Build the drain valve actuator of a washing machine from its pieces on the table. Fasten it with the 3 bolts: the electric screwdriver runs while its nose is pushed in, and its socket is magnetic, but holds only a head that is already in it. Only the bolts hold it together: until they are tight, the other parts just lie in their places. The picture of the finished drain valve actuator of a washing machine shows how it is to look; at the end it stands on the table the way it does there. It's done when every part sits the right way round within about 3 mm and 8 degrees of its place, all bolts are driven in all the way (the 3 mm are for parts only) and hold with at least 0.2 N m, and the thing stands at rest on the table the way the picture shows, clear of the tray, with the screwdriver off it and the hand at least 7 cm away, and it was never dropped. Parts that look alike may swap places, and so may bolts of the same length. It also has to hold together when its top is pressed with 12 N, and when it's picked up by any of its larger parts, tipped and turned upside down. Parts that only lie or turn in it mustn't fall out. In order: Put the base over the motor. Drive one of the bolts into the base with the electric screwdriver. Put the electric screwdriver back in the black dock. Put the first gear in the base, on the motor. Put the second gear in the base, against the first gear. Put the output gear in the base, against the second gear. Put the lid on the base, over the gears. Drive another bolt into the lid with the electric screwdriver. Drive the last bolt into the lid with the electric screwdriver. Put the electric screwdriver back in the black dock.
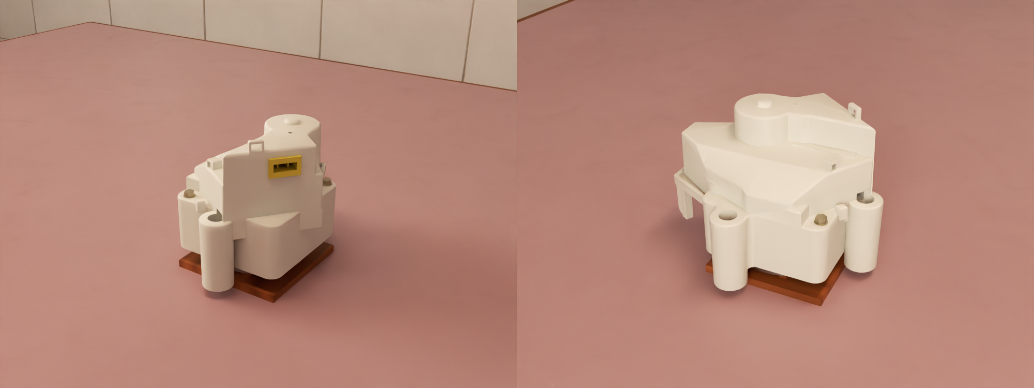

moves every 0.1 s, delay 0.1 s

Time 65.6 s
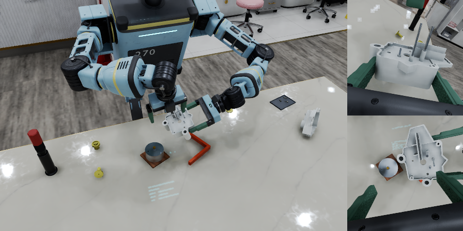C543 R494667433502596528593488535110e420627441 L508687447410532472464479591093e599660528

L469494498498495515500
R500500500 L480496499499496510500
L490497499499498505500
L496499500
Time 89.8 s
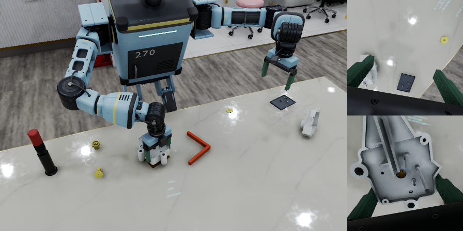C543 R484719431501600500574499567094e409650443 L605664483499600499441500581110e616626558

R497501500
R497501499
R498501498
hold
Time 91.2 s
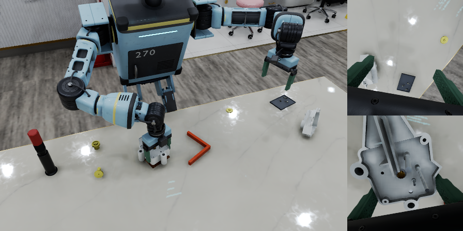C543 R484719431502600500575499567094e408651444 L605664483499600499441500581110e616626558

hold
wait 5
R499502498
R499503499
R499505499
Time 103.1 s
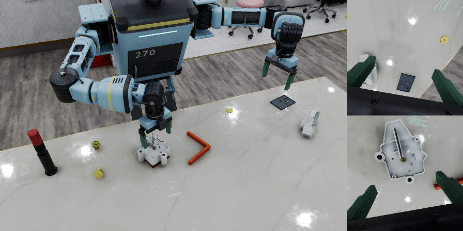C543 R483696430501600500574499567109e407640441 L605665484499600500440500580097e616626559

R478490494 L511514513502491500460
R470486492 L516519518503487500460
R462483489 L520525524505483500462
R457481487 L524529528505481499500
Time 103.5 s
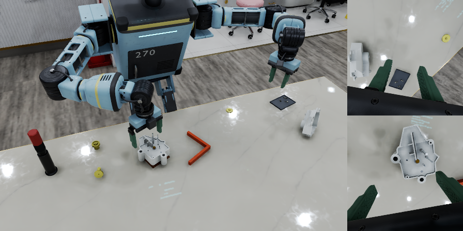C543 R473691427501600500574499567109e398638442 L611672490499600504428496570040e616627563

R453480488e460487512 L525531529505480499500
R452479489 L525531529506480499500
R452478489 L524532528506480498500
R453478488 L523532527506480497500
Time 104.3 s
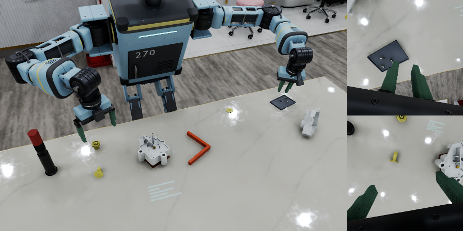C543 R431672417501600500574499567109e367630455 L632700515496598520401493513023e616632578

R462482490 L519526523505484496500
R470485491 L516522520504487497500
R479488493 L512515515503491497500
R487494496 L507509510502494498500
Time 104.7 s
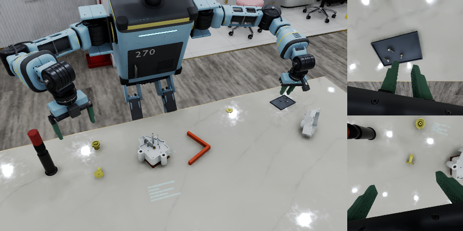C543 R416665412501600500574499567109e359626462 L640711525495596527401498490023e616634579

R493498499 L503504504
hold
hold
hold
hold
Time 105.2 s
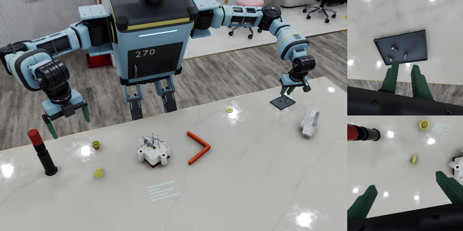C543 R414664412501600500574499567109e358626463 L641712527496596528401499486023e615634579

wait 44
L499502502501499500489
L499507504505498500500
L498515507508497500500
L497523511510497501500
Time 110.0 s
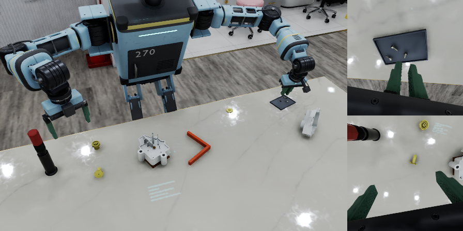C543 R414664412501600500574499567109e358626463 L641713528495595530401500485012e616635578

L498525513509497501500
L499522511505498500500
R500500500 L499517508
L499511505
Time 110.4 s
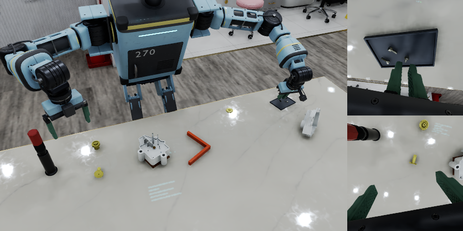C543 R414664412501600500574499567109e358626463 L640723532493591541402501481012e616639573

L500505503
hold
hold
hold
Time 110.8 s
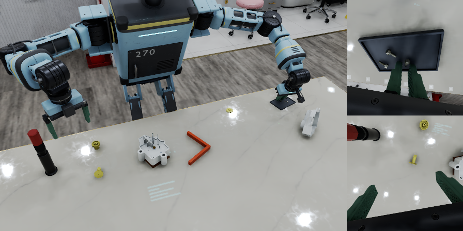C543 R414664412501600500574499567109e358626463 L640726534493591541402501481013e616639573

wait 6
L500500500500500500487
hold
hold
hold
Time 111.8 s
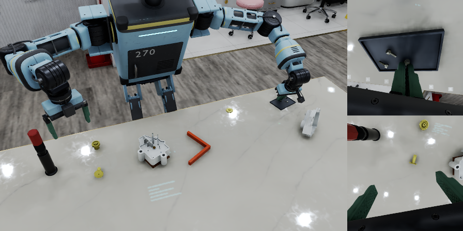C543 R414664412501600500574499567109e358626463 L640726534493591541402501481003e616639573

hold
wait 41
R499500500500500500460
R496501500500501500460 L500497500
R490501501500501500460 L500493500
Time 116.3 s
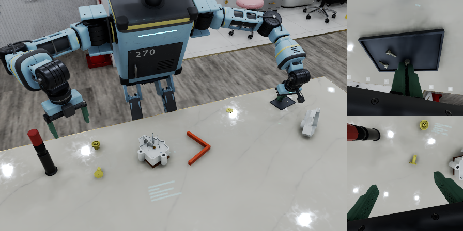C543 R413664412501600500574499567095e358626463 L640726534493591541402501481003e616639573

R481501502500501500500 L499488499
R473500502500502500500 L497484498
R464500503500504500500 L491481495498501498500
R458501504500504500500 L483479490497501497500
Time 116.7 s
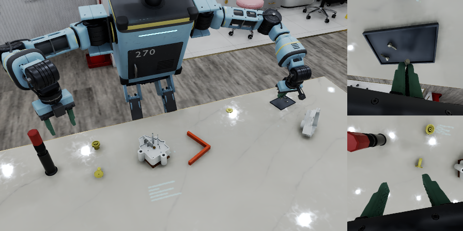C543 R404664412501600500576499565062e354627467 L639721533493591541402501481003e616638575

R455501505500504500500 L474482484496501496500
R454501504500504501500 L467485480494501494500
R460501503500504501500 L463487476493502493500
R468500502500503500500 L460488474493502493500
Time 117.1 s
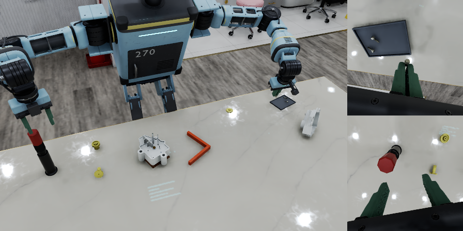C543 R384665414500600500580500560062e346627477 L626713526502594533402508483003e615635579

R477500501500502500500 L459489473492502494500
R485500501 L459489473492502494500e502498487
R493500501 L458489473492502493500
R498500500 L458487474493502493500
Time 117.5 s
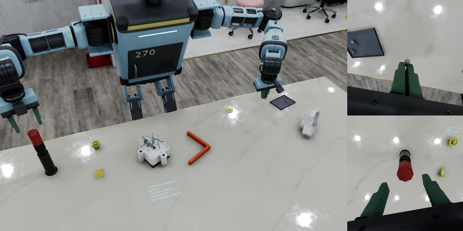C543 R375665414500600500582500558062e343627482 L608708514513597522403517485003e616634576

L459487475493502493500
L460487475492503493500
L459487474492503493500
L459486474493502493500
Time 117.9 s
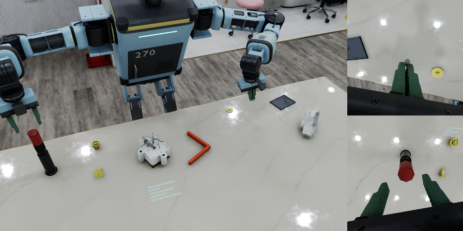C543 R375664414500600500582500558062e342627482 L590702502525596510404526486003e616636564

L460487474493502493500e492502455
L461487474492502494500
L460486474492502494500
L459486474492502493500e480497446
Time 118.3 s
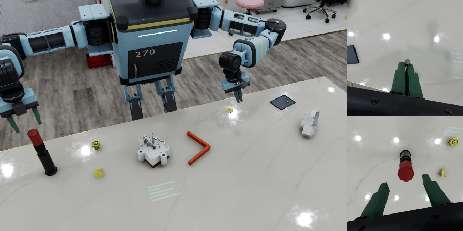C543 R375665414500600500582500558062e342627482 L573696491535594498407534485003e613637545

L458487473492503493500e475483443
L457488473492503493500e468473443
L458487472492502493500e462466445
L459486472493502494500e456462450
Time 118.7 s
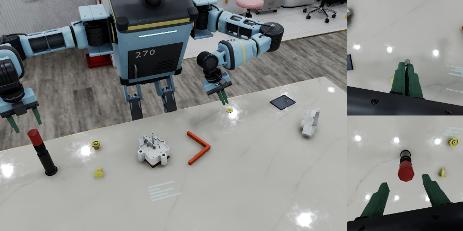C543 R375664414500600500582500558062e342627482 L554690479545588486411542484003e602632520

L459486473493502494500e451460456
Re500496500 L458485474492502493500e444458462
L463489478493502494500e448467471
Re500497500 L470490481494502495500
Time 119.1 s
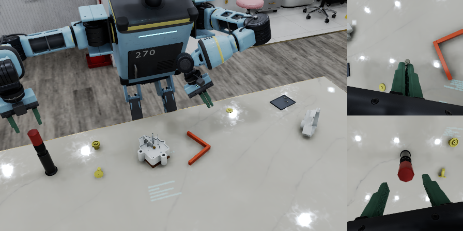C543 R375664414500600500582500558062e343627482 L537684467553581475416550481003e581614500

L479495487496502497500
L486494490497501498500e481492493
L493501497499501499500
hold
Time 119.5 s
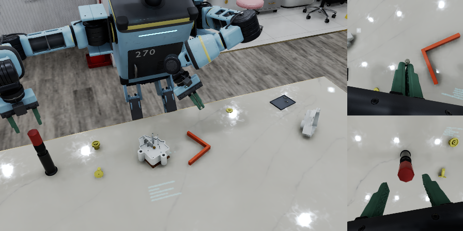C543 R375665414500600500582500558062e342627482 L528682461557577470418553480003e567608494

R500499500500501500500
hold
hold
hold
hold
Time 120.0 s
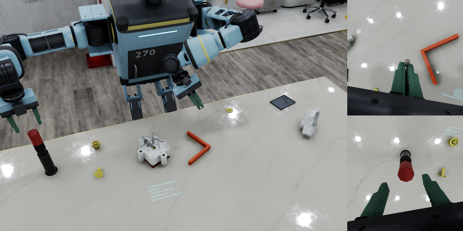C543 R375665414500600500582500557062e343627482 L528682461556577469417553480003e566608494

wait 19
R500501501500497500500
R499504503500492500500
R499510504500488501500
R500519505500485501500
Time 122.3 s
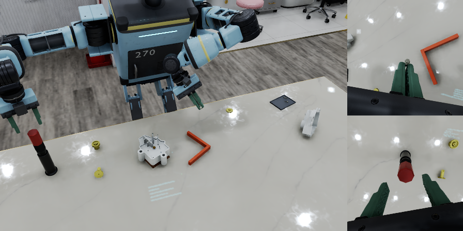C543 R375665415500600500579500562062e342627483 L528682461556577469417553480003e566608494

R501526505500486501500
R500532503500492500500
R500532502500496500500
R499529501
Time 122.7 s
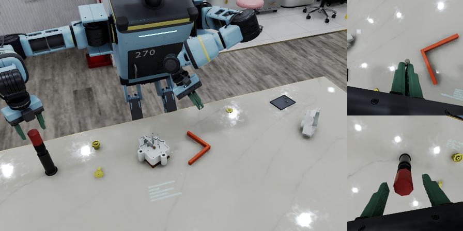C543 R375676417499600500566501575062e341628485 L528682461556577469417553480003e566608494

R500522500
R500513500
R500506500
hold
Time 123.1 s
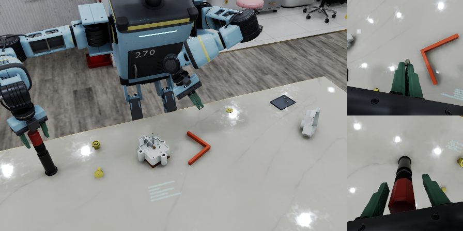C543 R375686417499600500565501576062e341629485 L528682461556577469417553480003e566608494

hold
R500499500500500500460
R500499500500500500460
R500500500500500500465
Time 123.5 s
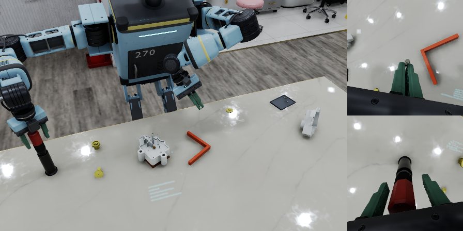C543 R375686417499600500565501576056e341630486 L528682461556577469417553480003e566608494

hold
hold
hold
hold
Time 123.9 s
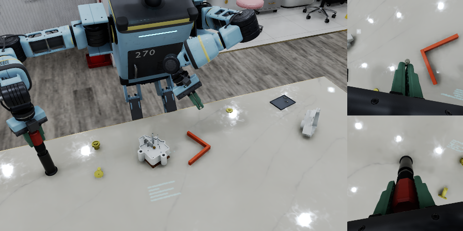C543 R375686416498600499565502576034e340629486 L528682461556577469417553480003e566608493

L500500500
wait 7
R502498502
R502493502
R503484502
R502471501501500499500
